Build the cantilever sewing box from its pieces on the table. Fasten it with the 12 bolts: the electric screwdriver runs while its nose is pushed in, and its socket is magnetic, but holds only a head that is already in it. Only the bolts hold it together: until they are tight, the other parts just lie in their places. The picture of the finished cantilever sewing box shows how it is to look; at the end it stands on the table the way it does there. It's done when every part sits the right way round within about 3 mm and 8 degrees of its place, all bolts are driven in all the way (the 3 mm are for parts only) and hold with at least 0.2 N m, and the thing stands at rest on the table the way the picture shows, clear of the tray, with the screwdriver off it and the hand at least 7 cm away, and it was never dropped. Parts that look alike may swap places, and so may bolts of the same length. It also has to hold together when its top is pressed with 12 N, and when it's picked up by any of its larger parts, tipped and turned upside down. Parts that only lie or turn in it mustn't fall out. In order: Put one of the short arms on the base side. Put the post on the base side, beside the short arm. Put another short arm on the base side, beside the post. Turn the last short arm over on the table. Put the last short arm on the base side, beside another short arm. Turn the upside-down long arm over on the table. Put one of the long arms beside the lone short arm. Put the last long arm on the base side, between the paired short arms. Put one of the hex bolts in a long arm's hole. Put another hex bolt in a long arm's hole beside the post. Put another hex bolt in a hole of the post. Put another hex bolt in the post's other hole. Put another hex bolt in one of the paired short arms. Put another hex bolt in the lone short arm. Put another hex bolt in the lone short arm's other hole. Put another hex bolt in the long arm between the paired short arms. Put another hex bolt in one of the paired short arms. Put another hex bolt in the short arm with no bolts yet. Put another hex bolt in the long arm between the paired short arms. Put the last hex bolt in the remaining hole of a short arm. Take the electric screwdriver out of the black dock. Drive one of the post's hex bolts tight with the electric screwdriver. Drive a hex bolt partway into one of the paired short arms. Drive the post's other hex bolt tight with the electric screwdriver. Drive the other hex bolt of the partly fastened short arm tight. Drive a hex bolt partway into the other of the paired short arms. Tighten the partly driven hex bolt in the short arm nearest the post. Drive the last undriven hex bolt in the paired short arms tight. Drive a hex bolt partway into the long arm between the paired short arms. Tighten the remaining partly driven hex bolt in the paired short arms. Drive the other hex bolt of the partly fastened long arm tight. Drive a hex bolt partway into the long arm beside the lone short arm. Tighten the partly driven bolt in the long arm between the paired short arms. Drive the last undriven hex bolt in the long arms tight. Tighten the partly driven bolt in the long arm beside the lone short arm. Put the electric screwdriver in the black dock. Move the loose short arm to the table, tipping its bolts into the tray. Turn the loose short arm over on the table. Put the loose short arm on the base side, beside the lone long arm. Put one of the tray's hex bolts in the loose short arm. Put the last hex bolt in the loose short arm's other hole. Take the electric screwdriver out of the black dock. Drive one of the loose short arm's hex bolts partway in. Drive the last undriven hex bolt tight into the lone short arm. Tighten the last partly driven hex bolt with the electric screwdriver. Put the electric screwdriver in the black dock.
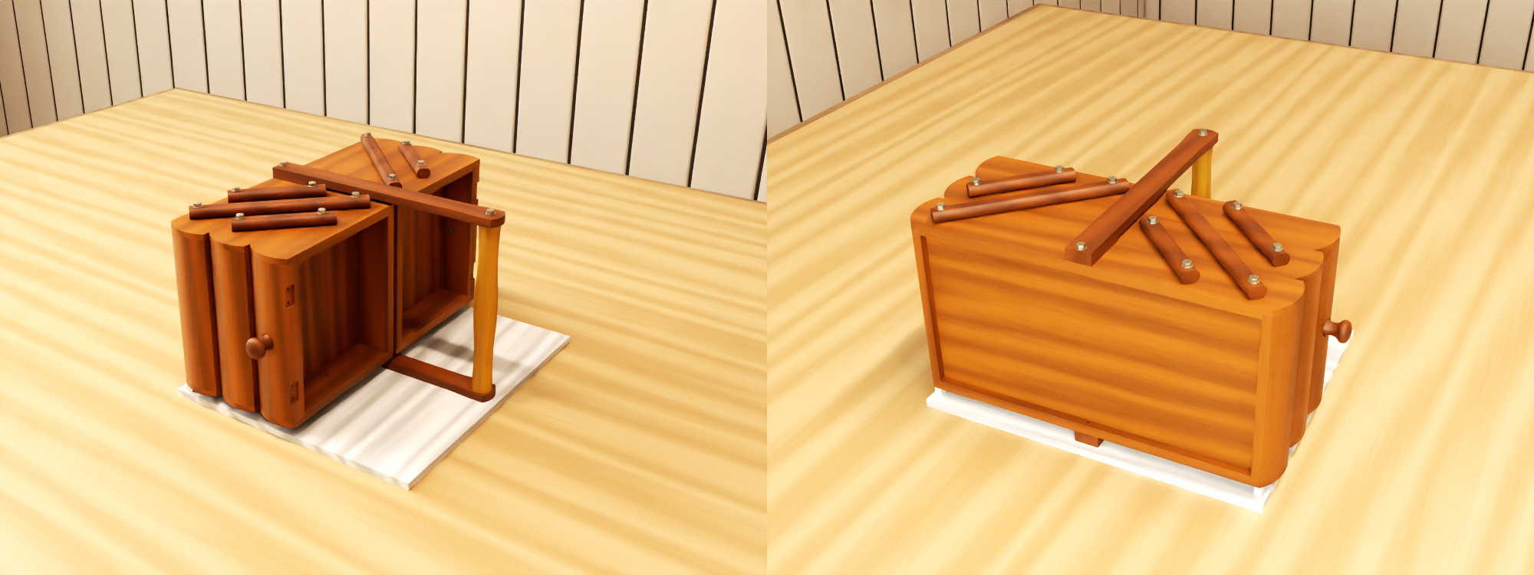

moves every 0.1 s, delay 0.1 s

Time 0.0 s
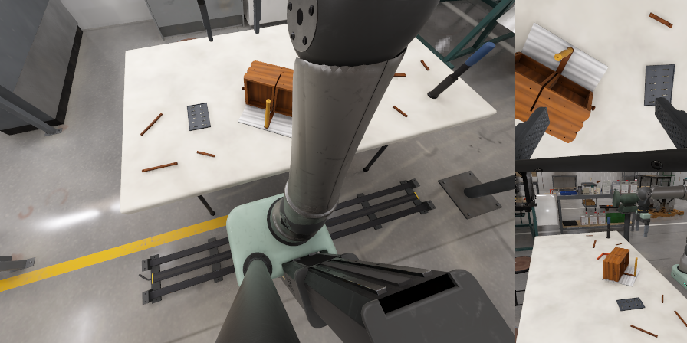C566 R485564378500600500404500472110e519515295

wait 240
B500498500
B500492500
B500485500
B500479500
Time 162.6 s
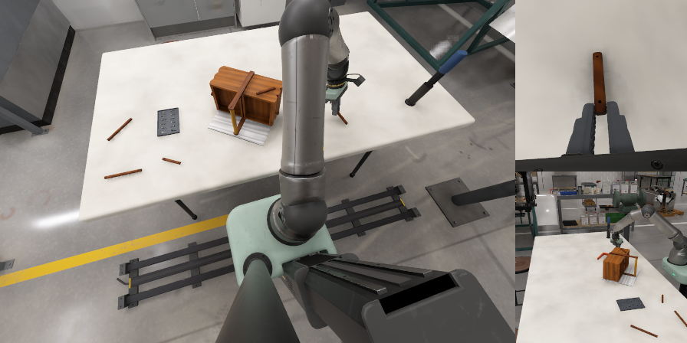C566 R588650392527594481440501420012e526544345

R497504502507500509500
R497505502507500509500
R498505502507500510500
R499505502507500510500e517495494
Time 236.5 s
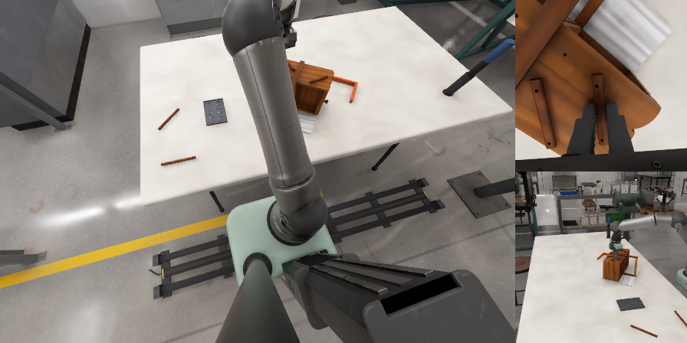C566 R519617419500600500409500458011e498540334

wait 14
R500500500500500500515
R500500500500500500507
hold
hold
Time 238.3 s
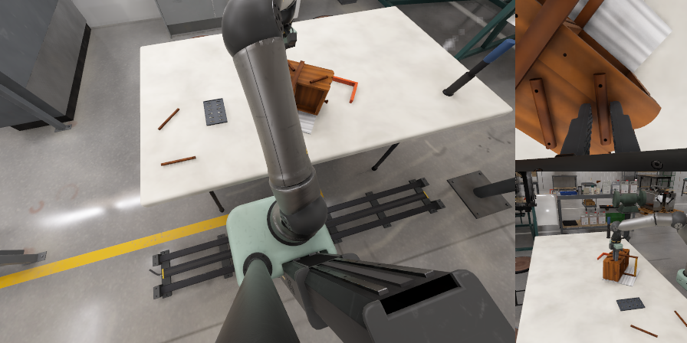C566 R519617419500600500409500458018e498540334

R500500500
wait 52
R500498500
R500492500
R499486499500499500500
R494482495500497500500
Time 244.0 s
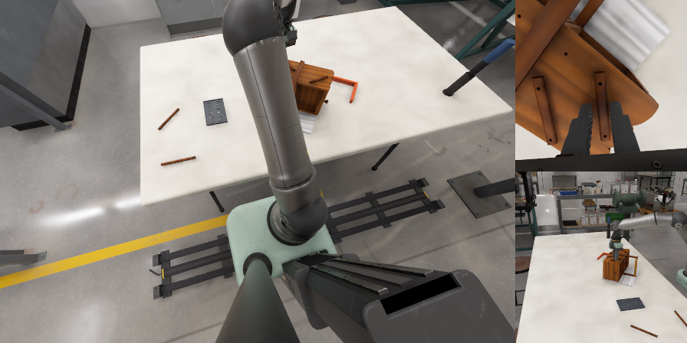C566 R519614419500600500409500458018e499539333

R487482489500494500500e496492486
R478486479500490500500
R471492472500487500538
R467495468499485500500
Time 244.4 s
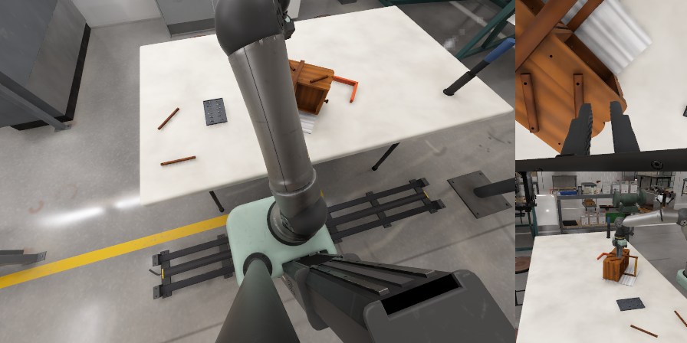C566 R510607411500600500416500446036e497533323

R465497467499484500500
R465498466500484500500
R465500465500484500500e499485468
R464502466500484500500
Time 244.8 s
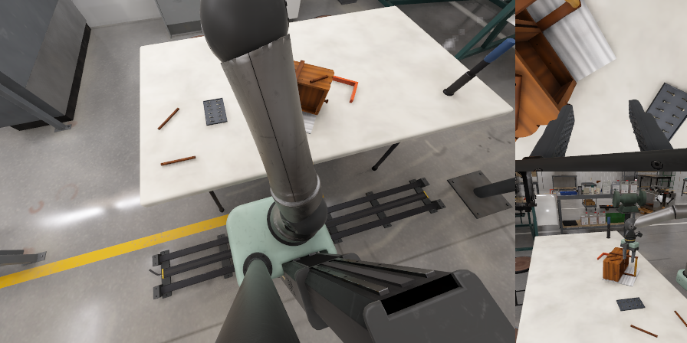C566 R495606396500600500432500427056e497525309

R464503467500484500500
R465503467499484500500
R464505466499484500500
R464506465500484500500
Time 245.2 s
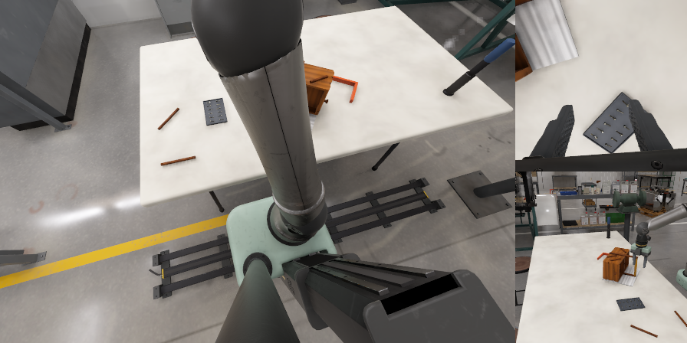C566 R477609379501600500455500411056e499521298

R464507466500484500500
R464509468499484500500
R464509469500484500500e497498487
R465509467500484500500
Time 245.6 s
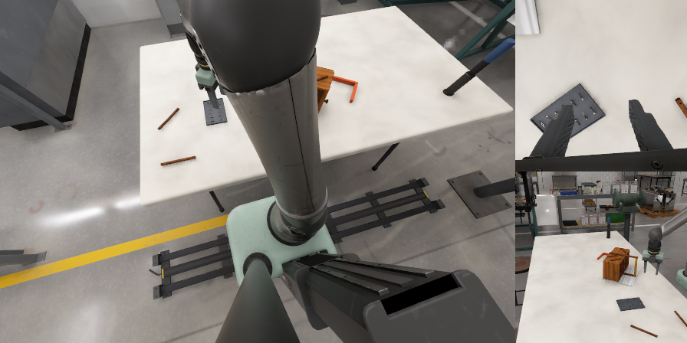C566 R461612365501600501478501402056e500519291

R465509467500484501500
R465509467499484501500
R466509467500485500500
R469510469500486500500
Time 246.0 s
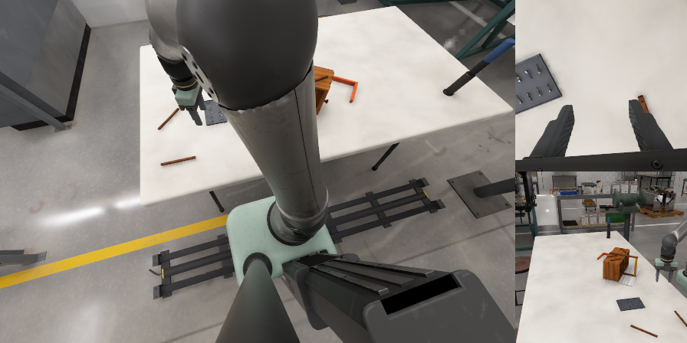C566 R448616352500600500499500400056e498519287

R472510472500486500500
R475510475500488500500
R477510478500490500500e488504494
R481510483499491501500
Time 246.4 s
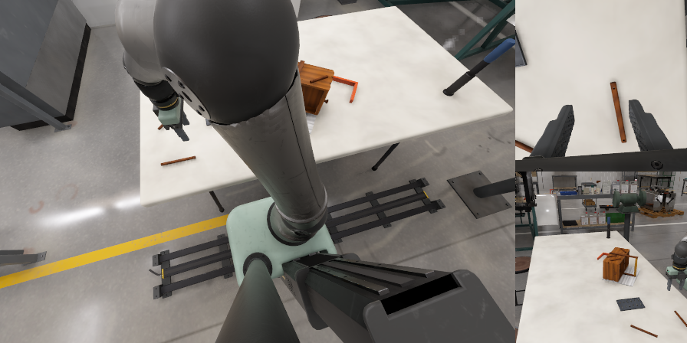C566 R436621340501600501519500402056e494520285

R485510487499493501500
R491510492500496500500
R495509495
R498505498
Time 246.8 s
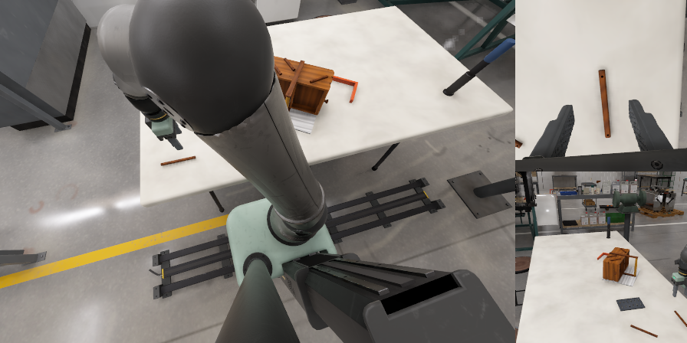C566 R432625336501600500525500403056e491521284

hold
hold
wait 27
R500500500500500500466
R497502499501499497500
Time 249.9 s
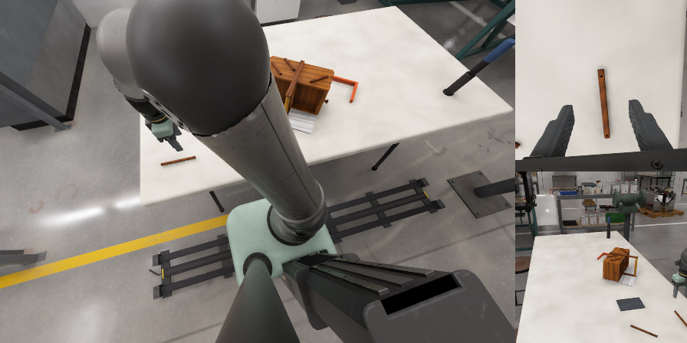C566 R432625336500600500524500403050e490521284

R492504497502499493500
R486507496503500487500
R483509496504500483500
R478513495506500478500
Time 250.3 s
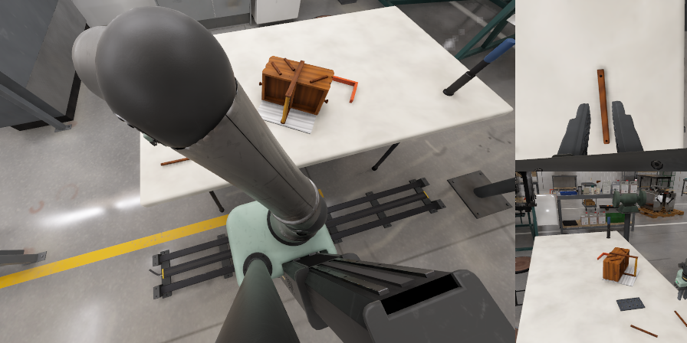C566 R427628335518598505525500403022e479528283

R474515493507500475500e440545489
R471519492507500474500
R471522493507500474500
R475524495506500477500
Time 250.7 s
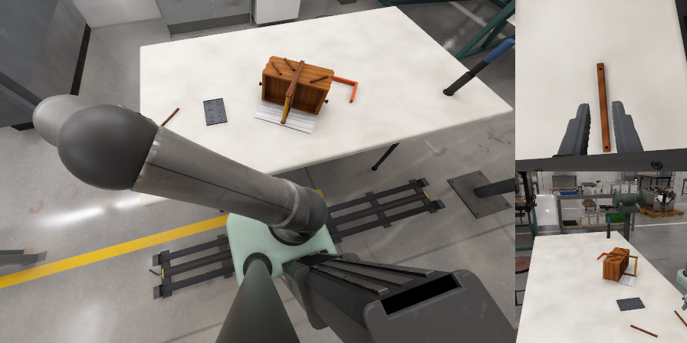C566 R413637331557580516525501403022e453550279

R479524495505500481500
R486524496503500486500
R491525497502500491500
R496522498501500495500
